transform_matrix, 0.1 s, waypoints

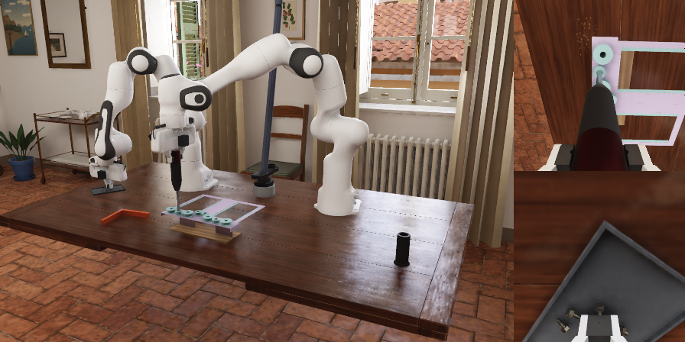R 253 -693 21, 0 -1 -100, -1 100 -1, 0. L 523 -82 281, 0 0 -100, -100 4 0, 37. Camera 1797 916 669, -85 -45 -27, -46 89 -1
right matrix: -1.000 -0.006 -0.004 0.253 -0.006 1.000 -0.006 -0.693 0.004 -0.006 -1.000 0.021; gripper: 0.000
left matrix: -0.038 -0.999 0.003 0.523 -0.999 0.038 0.001 -0.082 -0.001 -0.003 -1.000 0.281; gripper: 0.037

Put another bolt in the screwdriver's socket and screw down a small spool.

right matrix: -1.000 0.004 -0.002 0.241 0.004 1.000 0.002 -0.694 0.002 0.002 -1.000 0.020
left matrix: -0.025 -1.000 0.008 0.523 -1.000 0.025 -0.002 -0.082 0.001 -0.008 -1.000 0.281; gripper: 0.027
